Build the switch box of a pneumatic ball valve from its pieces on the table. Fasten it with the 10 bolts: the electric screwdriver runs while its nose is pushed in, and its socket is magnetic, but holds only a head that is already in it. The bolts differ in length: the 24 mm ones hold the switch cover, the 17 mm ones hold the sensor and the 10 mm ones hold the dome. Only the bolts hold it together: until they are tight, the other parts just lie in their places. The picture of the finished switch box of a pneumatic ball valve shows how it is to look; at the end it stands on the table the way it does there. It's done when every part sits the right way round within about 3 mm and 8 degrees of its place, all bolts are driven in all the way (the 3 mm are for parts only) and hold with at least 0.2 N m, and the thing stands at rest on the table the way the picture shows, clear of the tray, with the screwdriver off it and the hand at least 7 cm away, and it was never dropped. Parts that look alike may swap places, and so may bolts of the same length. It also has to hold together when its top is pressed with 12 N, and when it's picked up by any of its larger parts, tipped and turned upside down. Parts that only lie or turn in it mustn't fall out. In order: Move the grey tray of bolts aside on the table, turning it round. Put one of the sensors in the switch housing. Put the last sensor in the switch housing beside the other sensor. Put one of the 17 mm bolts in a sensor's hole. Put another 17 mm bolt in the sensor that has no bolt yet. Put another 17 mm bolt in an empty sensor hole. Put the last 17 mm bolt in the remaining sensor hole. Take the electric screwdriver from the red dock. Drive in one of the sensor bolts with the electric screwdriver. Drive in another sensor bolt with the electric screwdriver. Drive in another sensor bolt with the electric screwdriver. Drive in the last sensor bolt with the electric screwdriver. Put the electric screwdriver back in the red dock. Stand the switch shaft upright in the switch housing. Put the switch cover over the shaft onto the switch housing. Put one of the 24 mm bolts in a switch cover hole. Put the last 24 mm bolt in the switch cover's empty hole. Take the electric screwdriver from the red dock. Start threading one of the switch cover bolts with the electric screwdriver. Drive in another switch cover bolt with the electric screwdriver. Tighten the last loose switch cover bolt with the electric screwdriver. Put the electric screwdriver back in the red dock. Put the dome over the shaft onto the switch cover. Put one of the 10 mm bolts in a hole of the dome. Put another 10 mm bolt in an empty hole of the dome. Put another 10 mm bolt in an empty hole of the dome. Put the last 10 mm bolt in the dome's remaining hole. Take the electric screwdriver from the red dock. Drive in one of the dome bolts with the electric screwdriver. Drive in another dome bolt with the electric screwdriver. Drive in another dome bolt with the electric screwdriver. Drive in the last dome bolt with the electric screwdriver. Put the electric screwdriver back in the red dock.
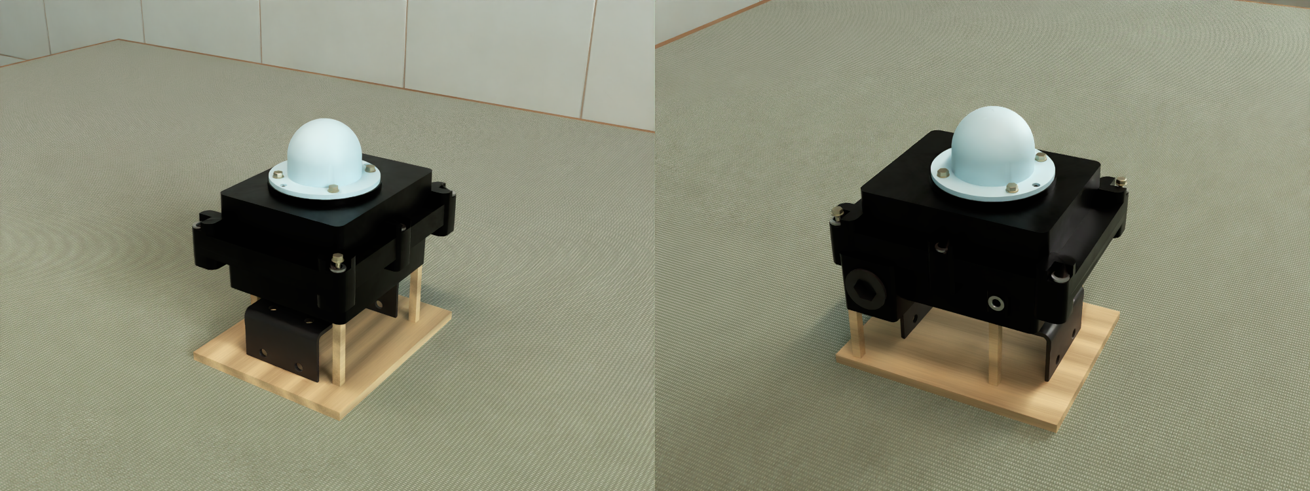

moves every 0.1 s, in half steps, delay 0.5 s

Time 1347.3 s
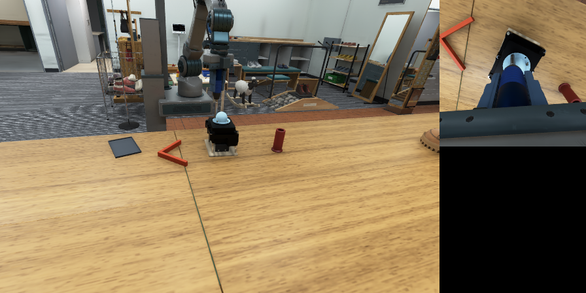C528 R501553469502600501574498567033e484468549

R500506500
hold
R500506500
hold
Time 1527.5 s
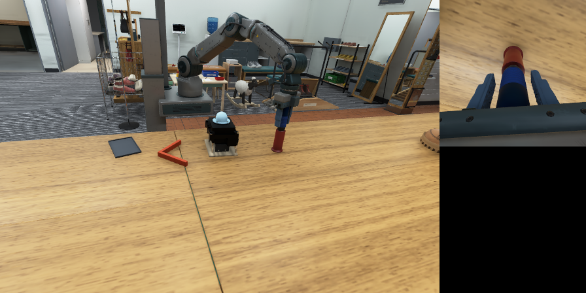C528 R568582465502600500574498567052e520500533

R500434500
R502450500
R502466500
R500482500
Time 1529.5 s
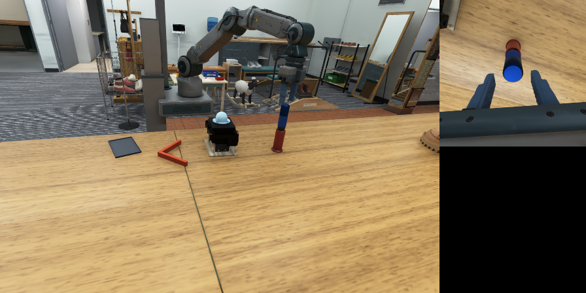C528 R568559465502600500574499567052e517495535

done
